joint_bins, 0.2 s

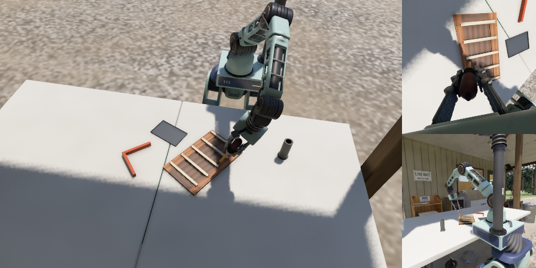R joints -23 41 -23 78 -2 72 34, 567 8 160, -12 -29 -95, -46 -83 32, 30. Torso joints 280. Base. Camera 1290 -49 1035, -66 -6 -75, -15 99 5

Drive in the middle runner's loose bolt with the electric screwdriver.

134 107 131 156 137 107 120 3 128 128 128 128
